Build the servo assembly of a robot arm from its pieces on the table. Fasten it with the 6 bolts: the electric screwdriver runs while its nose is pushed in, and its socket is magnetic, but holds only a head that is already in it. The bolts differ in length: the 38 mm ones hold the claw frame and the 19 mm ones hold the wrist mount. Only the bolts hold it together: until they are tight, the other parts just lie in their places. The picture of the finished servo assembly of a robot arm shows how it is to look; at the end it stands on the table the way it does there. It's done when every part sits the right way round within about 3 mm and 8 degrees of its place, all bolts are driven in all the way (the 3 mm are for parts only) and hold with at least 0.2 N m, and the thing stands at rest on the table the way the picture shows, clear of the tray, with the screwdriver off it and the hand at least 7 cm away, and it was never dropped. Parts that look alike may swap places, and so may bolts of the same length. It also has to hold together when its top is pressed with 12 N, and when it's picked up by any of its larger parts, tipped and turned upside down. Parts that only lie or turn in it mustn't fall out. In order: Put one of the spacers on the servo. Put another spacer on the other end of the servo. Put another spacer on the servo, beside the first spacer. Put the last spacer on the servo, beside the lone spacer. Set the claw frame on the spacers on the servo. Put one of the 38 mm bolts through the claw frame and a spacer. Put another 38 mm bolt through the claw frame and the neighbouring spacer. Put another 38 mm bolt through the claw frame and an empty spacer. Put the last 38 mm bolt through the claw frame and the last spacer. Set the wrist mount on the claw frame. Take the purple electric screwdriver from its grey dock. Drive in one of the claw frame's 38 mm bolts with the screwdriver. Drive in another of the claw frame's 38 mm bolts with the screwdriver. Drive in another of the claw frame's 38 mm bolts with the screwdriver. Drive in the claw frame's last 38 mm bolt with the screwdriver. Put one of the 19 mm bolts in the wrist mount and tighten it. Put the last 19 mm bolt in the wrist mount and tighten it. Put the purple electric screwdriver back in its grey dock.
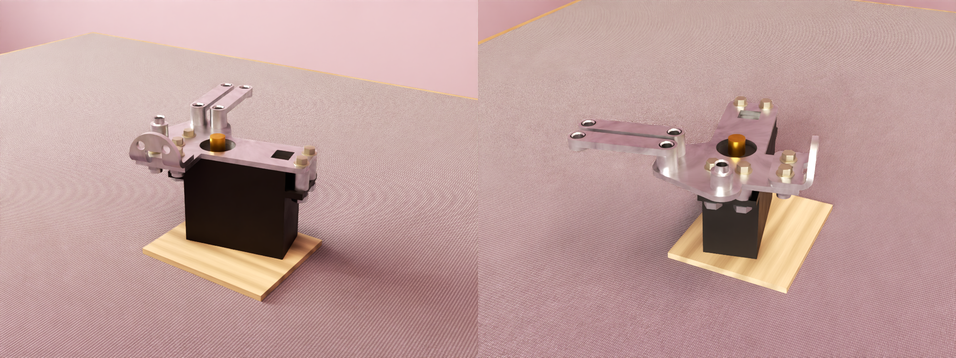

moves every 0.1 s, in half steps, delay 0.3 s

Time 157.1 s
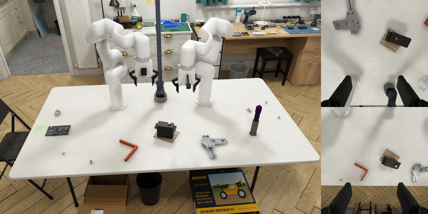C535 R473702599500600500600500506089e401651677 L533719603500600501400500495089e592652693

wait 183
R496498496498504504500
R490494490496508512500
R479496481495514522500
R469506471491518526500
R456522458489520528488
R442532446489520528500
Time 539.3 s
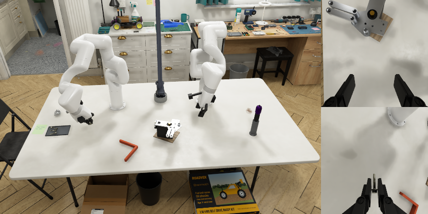C535 R388761591527588539592464517013e403654653 L553746589471596498495500600079e575651690

R608484498480492493500
R606484502480492493500
R600482504478492495500
R600482506478492495500
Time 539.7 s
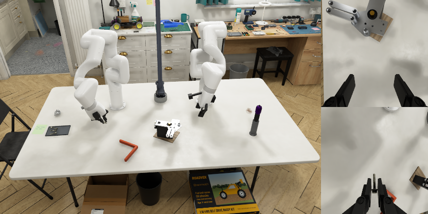C535 R415757589531592525588463530013e413651665 L553746589471596498495500600079e575651690

R602482504478492495500
R604486506478490495500e532506559
R600486506476490495500
R602488510474490497500
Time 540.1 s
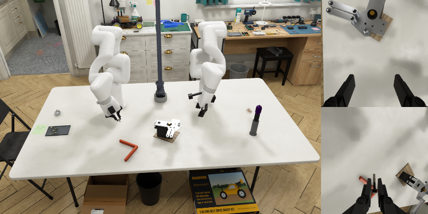C535 R434754591532594514585465540013e420651678 L553746589471596498495500600079e575651690

R603488512474490497500
R609490516472488497500
R601492514470488497500
R597494515466488499500
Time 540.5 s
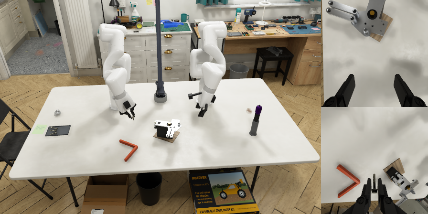C535 R456752593534594499580472552013e424653690 L553746589471596498495500600079e575651690

R587500513464486501500
R574508511464486501500
R556516508468488501500
R536518505474492501500
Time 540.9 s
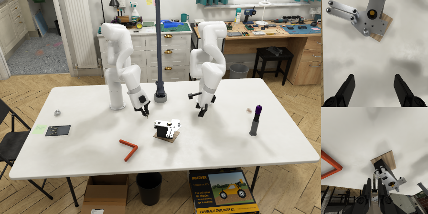C535 R478751596535591478574488566013e424655698 L553746589471596498495500600079e575651690

R518512503484496501500
R508504502494498500500
hold
hold
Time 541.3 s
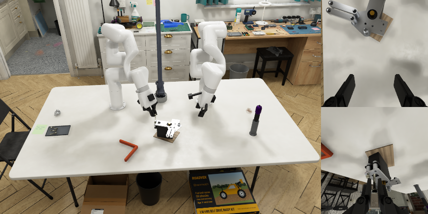C535 R485754597536587466570499571013e423654696 L553746589471596498495500600079e575651690

hold
hold
hold
hold
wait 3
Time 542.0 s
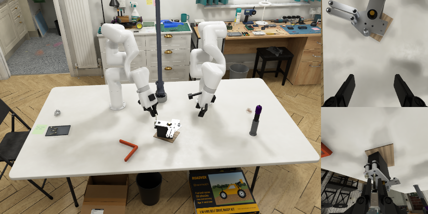C535 R485754597536587466570499571013e423654696 L553746589471596498495500600079e575651690

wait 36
R500502500
R502504498
R502504500
R502504500
R500506502
R498506500
hold
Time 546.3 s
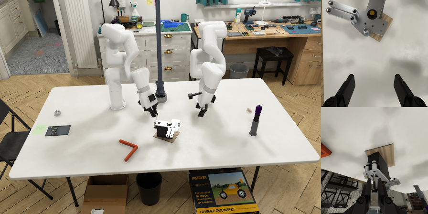C535 R485755597536587466570499571013e423654695 L553746589471596498495500600079e575651690

R500502500
hold
R500502500
R500502500
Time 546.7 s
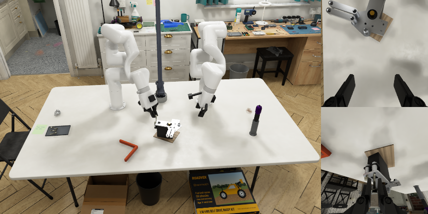C535 R485756597536587466570499571013e423654694 L553746589471596498495500600079e575651690

R500504500
hold
hold
R500502502
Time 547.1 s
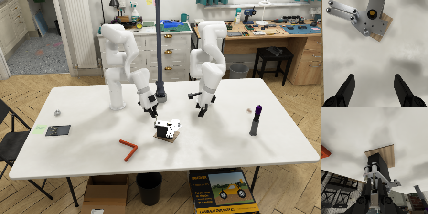C535 R485756597536587466570499571013e423653693 L553746589471596498495500600079e575651690

hold
R500504502
R500504500
R500504500
R500504498
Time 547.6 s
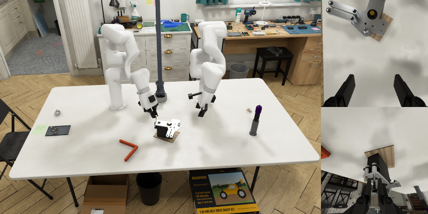C535 R485757597536587466570499571013e423653692 L553746589471596498495500600079e575651690

R500508498
R500510500
R500510500
R500510500
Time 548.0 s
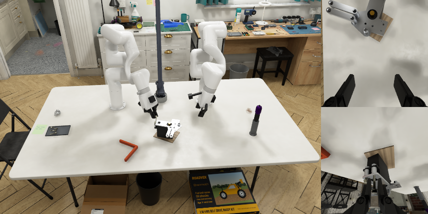C535 R485758597536587466570499571013e423653691 L553746589471596498495500600079e575651690

R500510500
R500510502
R502510500
R502510500
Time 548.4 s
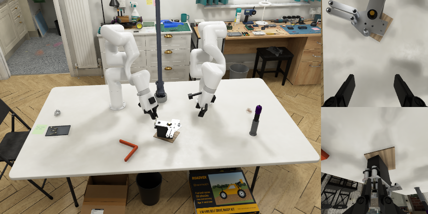C535 R485760597536587466570499571013e423652687 L553746589471596498495500600079e575651690

R502508500
R500504498
R500502500
R498502500
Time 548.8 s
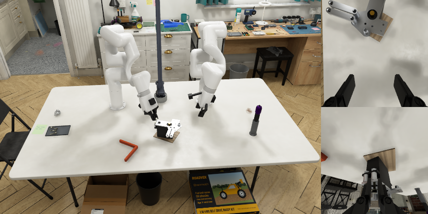C535 R485762597536587466570499571013e423652684 L553746589471596498495500600079e575651690

hold
hold
hold
hold
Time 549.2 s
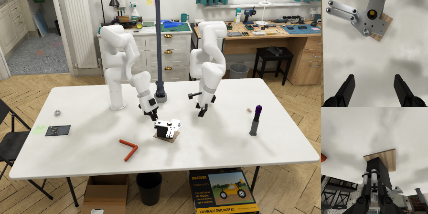C535 R485763597536587466570499571013e423652683 L553746589471596498495500600079e575651690

hold
R500500500500500500514
R500500500500500500506
hold
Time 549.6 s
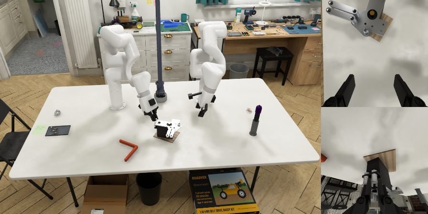C535 R485763597536587466570499571013e423652683 L553746589471596498495500600079e575651690

hold
hold
hold
hold
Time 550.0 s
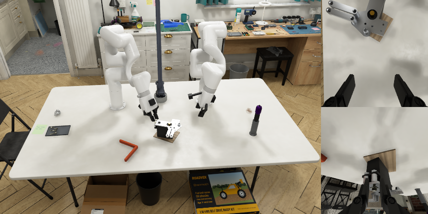C535 R485763597536587466570499571020e423652683 L553746589471596498495500600079e575651690

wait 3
R500498500
R502490498
R502480498
R502470500
R500464500
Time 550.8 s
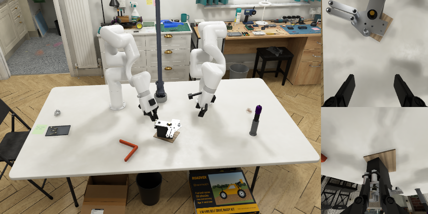C535 R485762597536587466570499571020e423652684 L553746589471596498495500600079e575651690

R500462498
R500468500
R500482500
hold
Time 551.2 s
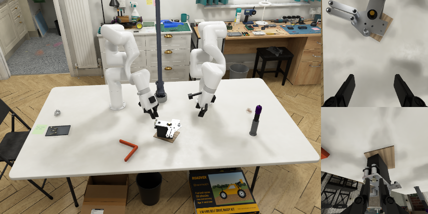C535 R485756597536587466570499571020e423654694 L553746589471596498495500600079e575651690

hold
hold
hold
hold
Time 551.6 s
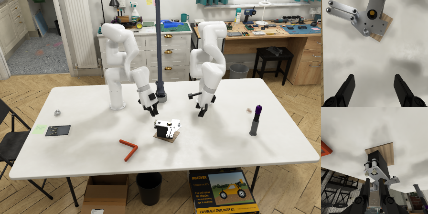C535 R485753597536587466570499571020e423655697 L553746589471596498495500600079e575651690

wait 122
R498498500502498502500
R490492500506494510500
R478486497513492516500
R462486495519488521500
R446490492525488525504
R432494492527488527500
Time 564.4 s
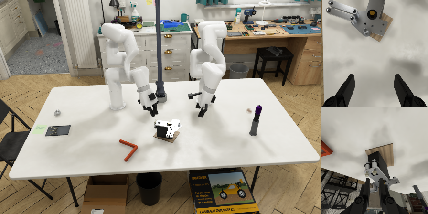C535 R483751597532590471567500574020e424656699 L553746589471596498495500600079e575651690

R420498493527488527500
R410500493525488525500
R402502492525490525500
R396508490525492523500
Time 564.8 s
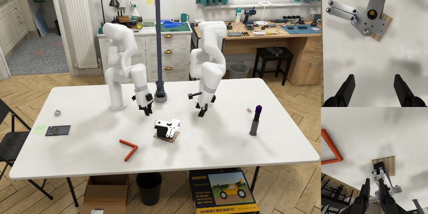C535 R471750596518598488562499579022e427655695 L553746589471596498495500600079e575651690

R393510488523492521503
R395510488519494519500
R396508490517494519500
R396508492515494517500
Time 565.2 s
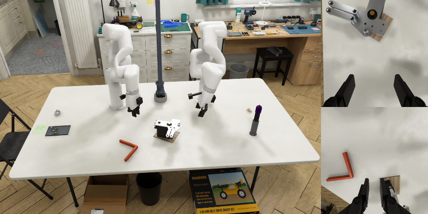C535 R447751593499600508556494583027e427653686 L553746589471596498495500600079e575651690

R396512496515494517504
R392512496513496518500
R398512498511496518500
R398516496509496518500
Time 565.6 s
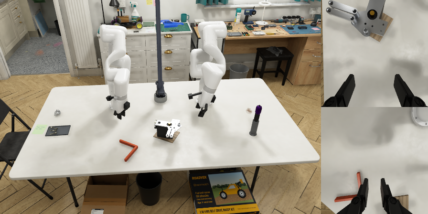C535 R427752592488598517554492584028e424651677 L553746589471596498495500600079e575651690

R394520500511494518503
R396518502509494518500
R398516502507494518500
R394516504507494520500
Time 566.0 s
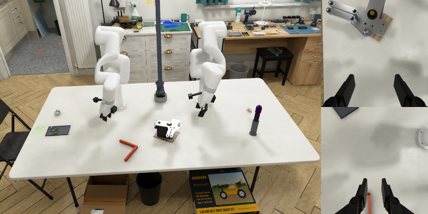C535 R405755591475594525552491585032e419651670 L553746589471596498495500600079e575651690

R396518506505492520500
R398522506505492520500
R396528512505492520500
R400526514505490522500
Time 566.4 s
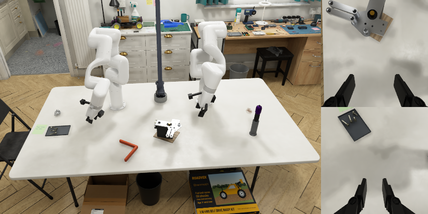C535 R382758592462588529550493586034e414651665 L553746589471596498495500600079e575651690

R404520513503488524500
R402520516505486526500
R405520519505486526500
R405526521505484528500
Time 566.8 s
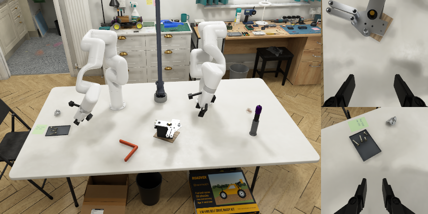C535 R360763594448580530545496589034e408652659 L553746589471596498495500600079e575651690

R407526523505482530500
R415526521507480532500e455516478
R423524517507480532500
R440526510509478532500
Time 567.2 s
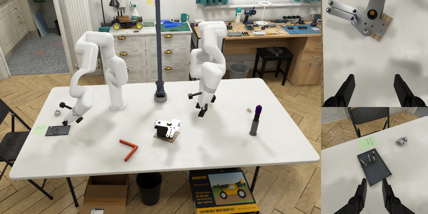C535 R336768599428565526535501594034e400654655 L553746589471596498495500600079e575651690

R454524504509478532500
R468526503509482528500
R480522503507486522500
R494514500
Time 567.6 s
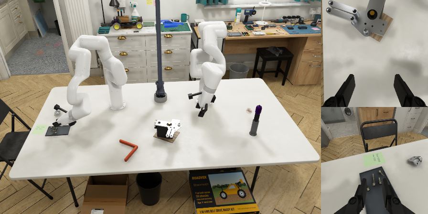C535 R322773602413545518521501598034e391659648 L553746589471596498495500600079e575651690

hold
R502500498
hold
hold
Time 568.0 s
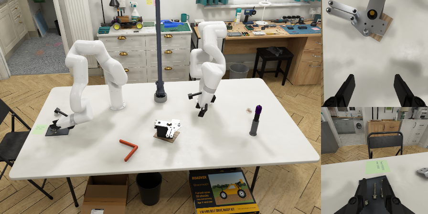C535 R319776602408536514515499599034e387662644 L553746589471596498495500600079e575651690

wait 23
R506504502500500500493
R516514505
R526524507502500502486
R528526509
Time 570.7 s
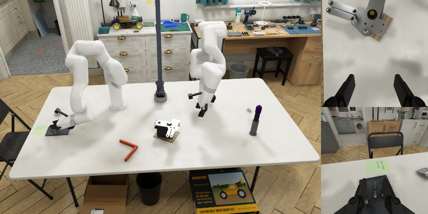C535 R319776602408536514515500599034e388662644 L553746589471596498495500600079e575651690

R522526507
R510526506
R502522502
R500512500
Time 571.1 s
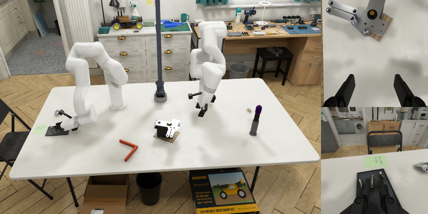C535 R325782604408535514515499599020e386664640 L553746589471596498495500600079e575651690

R498504496
R492502496
R488502496
R486500497
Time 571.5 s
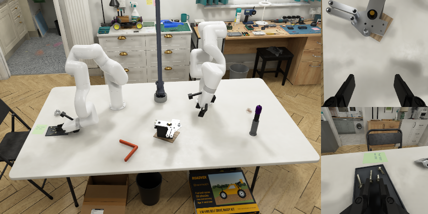C535 R325785604407535514515499599020e385666638 L553746589471596498495500600079e575651690

R488502496
R486500497
R488502498
R488500496
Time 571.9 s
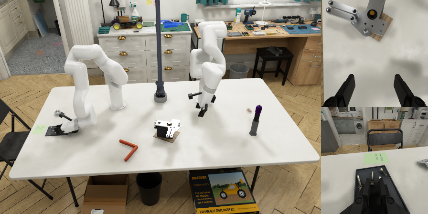C535 R322785603408535514515499599020e384667638 L553746589471596498495500600079e575651690

R490502500
hold
hold
hold
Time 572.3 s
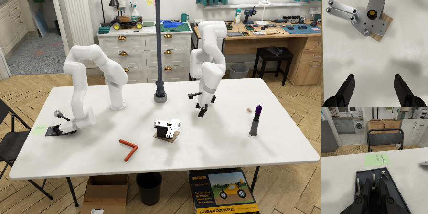C535 R320785603407535514515499599020e383668637 L553746589471596498495500600079e575651690

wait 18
R500500500500500500480
hold
hold
hold
hold
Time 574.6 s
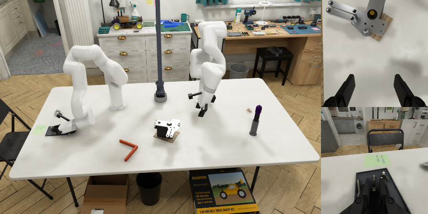C535 R320785603408535514515499599017e383668638 L553746589471596498495500600079e575651690

hold
hold
hold
hold
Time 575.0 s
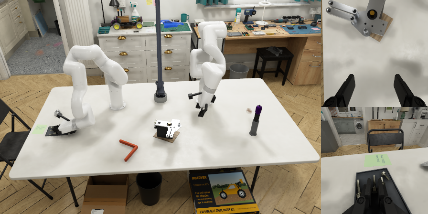C535 R320785603408535514515499599014e383668638 L553746589471596498495500600079e575651690

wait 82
R500488498 L500494504500496500500
R500468496498500498500 L498488510500488500500
R518452491496502490500 L495484524500480500500
R544450492491502478500 L490488542500474498500
R572456485489502470500 L486494553500472498500
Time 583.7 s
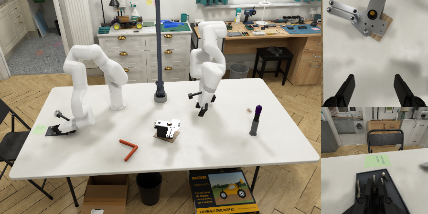C535 R320782602408536514514499599013e384666639 L553745590471596497491500600079e575651692

R588464485489504468500 L486504559500472500500
R601472480491502470500 L490512548500476500500
R607476484491502472500 L489516532500480500500
R605478484491502476500 L495512516502486502500
